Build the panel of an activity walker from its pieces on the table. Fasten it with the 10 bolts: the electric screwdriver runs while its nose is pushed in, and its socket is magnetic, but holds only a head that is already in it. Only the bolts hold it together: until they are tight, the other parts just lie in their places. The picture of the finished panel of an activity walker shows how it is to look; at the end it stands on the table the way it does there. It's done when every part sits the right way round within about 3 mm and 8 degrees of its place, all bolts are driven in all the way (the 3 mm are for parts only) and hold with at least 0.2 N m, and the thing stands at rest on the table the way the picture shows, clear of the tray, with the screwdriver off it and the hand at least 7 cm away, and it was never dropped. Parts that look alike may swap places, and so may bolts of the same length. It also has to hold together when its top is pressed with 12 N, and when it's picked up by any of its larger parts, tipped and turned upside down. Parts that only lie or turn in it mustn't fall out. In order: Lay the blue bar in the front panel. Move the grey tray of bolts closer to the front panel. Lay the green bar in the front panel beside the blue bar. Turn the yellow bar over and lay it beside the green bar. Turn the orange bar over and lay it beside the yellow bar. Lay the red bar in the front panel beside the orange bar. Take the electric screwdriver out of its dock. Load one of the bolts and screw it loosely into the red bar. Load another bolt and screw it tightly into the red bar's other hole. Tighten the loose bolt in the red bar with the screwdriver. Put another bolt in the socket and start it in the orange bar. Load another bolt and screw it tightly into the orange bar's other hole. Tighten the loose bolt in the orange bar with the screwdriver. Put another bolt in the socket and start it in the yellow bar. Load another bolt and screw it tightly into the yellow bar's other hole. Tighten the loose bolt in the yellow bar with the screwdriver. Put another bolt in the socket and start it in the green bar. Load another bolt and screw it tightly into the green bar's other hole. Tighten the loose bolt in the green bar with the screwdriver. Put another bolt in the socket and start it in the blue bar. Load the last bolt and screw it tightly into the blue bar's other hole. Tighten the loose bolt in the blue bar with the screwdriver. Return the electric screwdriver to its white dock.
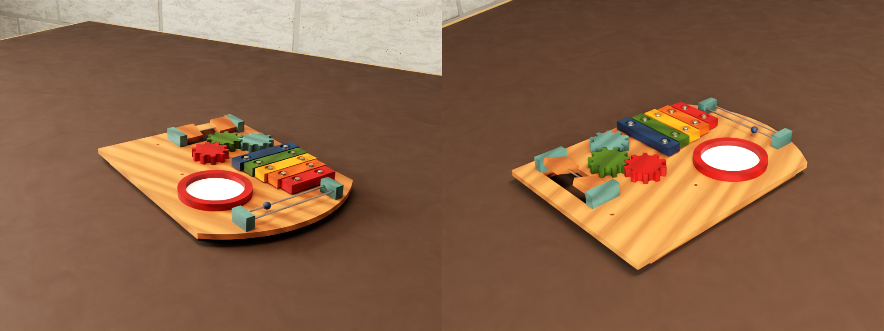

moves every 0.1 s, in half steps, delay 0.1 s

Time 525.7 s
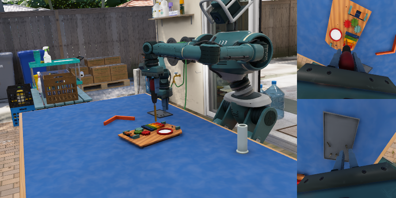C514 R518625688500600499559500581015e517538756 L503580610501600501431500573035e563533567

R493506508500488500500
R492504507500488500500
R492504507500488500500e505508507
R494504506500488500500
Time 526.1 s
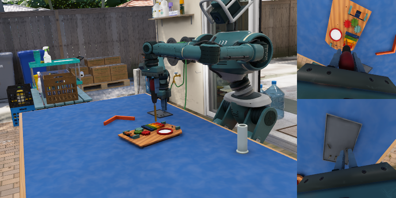C514 R516627689500600500552500586012e517538757 L503580610501600501431500573035e563533567

R495506509500490500505
R493506508500490500500
R494508506500492500497
R496510502
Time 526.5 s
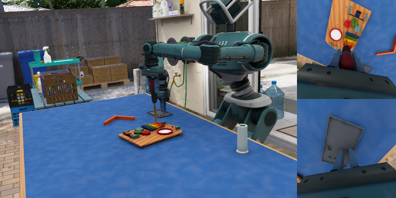C514 R515628691500600500545500589017e518539758 L503580610501600501431500573035e563534567

R499510502500498500500
R500510500
R499508497
R499506497
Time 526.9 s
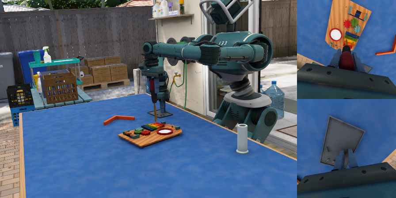C514 R514630691500600500543500590014e518540758 L503580610501600501431500573035e563534567

R500506500
R500506500
R500500500
hold
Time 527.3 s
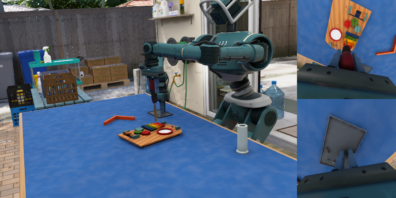C514 R514631691500600500543500590013e518540757 L503580610501600501431500573035e563534567

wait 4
R502500501500500500487
hold
hold
hold
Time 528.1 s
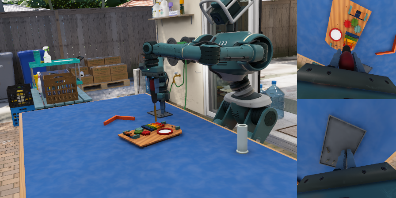C514 R514631691500600500543500590006e518540757 L503580610501600501431500573035e563534567

R499500502
R496500500
R490498497
R489498496
R488500498500500500515
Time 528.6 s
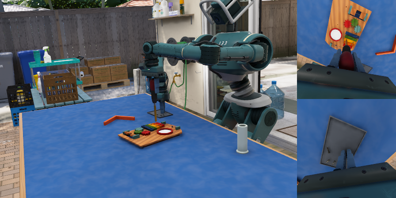C514 R513631691500600500543500590006e518540757 L503580610501600501431500573035e563534567

R494500499500500500504
R498500499
R506500497
R513500494
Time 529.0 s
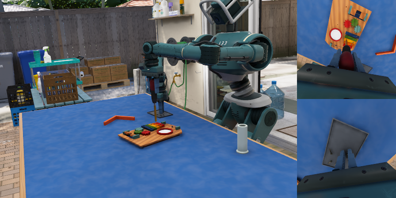C514 R512631691500600500543500590010e517540756 L503580610501600501431500573035e563534567

R518498492
R518498492
R515500495
R509502496500500500490
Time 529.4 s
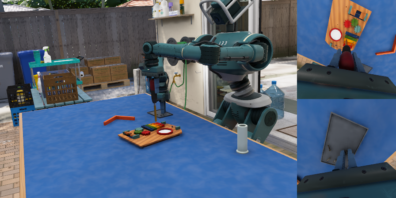C514 R515630689500600500543500590010e517541756 L503580610501600501431500573035e563534567

R505502498
hold
hold
R500500500
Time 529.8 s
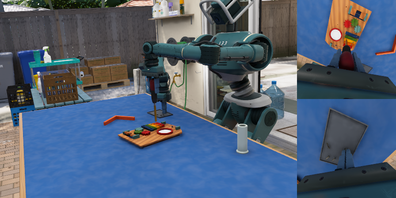C514 R516631689500600500543500590001e516541755 L503580610501600501431500573035e563534567

hold
hold
hold
hold
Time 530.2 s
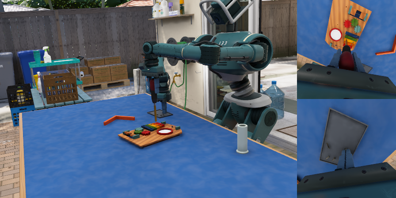C514 R516631689500600500543500590002e516541755 L503580610501600501431500573035e563534567

hold
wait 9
R501490498496488500500 L500498500502504501500
R502476497488472498500 L499496502505512503500
R498462487479454497500 L500494504510522503500
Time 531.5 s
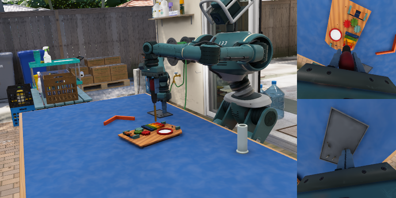C514 R516628688501600496534503594002e518540757 L502580610500600503434498575035e563534566

R490456473473438499500 L500492504511528504500
R483458461469428501500e513486517 L499492506512532507500
R478464453466426504500 L497492505513536510500
R474472448464428507500 L497492505513538510500
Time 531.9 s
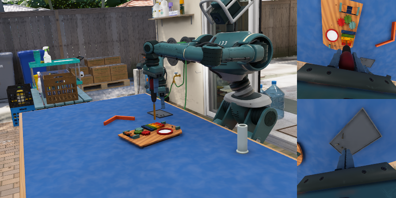C514 R514621682507598480494520598002e521538762 L502579611498599510450490586035e564535564

R472480447464428512500 L497492505513538510500
R467486445462430518500 L498490508514538512500
R464494445460432521500 L499490506514536512500
R464498445459434523500 L499490506513536514500
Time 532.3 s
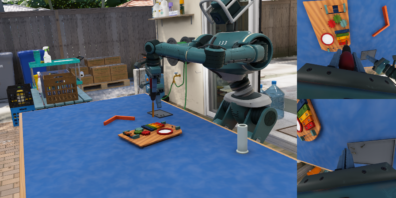C514 R508617671513591460447541574002e520539761 L501578612494598521476478595035e566537561

R464498445457434526500 L498492508513536514500
R464496443457436531500 L498492508512536516500
R464496443457440535500 L498492508512536516500
R464494443455444539500 L497492510511536518500
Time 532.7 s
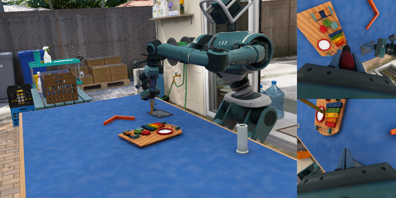C514 R499616658521577440412541522002e517547755 L501576614490594532508468594035e569541558

R463494444454446541500 L496494511511532518500
R464494443453448542500 L497498514509526517500
R467496440454452545500 L495504520507518511500
R478498442463464537500 L495508520503510506500
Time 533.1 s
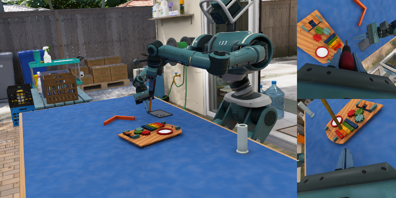C514 R493615648525563427403518482002e516556750 L500576616487591540528465589035e570543557

R496502447478480522500e488526464 L495508518
R505504464491492508500 L497506510
R503502483
R499500497499500502500
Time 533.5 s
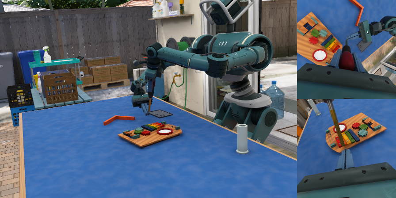C514 R491616638527556422405501468002e514563743 L499578619487590541531465588035e569545559

hold
R502500501
hold
hold
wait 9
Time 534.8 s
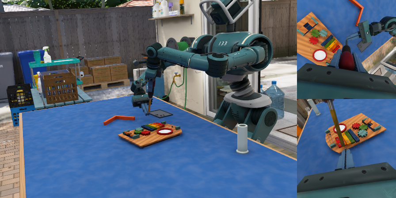C514 R492616638527556422405500468002e514563743 L499578619487590541531465588035e569545559

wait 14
L496500502
L489502503
L488504505
R500498500 L494506506
L499504506
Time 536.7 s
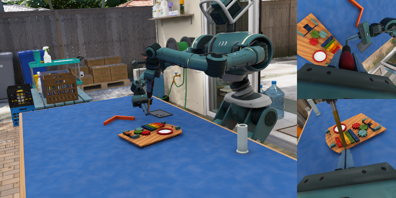C514 R492616638527556422405500468002e514563743 L497578620487590541531465588035e567545560

L499498506
L499496506
L502498505
L504502500
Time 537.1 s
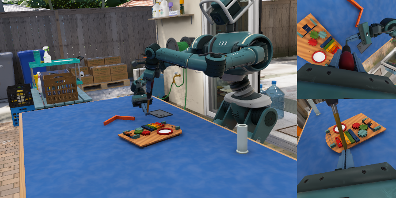C514 R491616638527556422405500468002e514562743 L497578621487590541531465588035e567545561

L505504496
L503504495
L503500499
L501498503500496496500
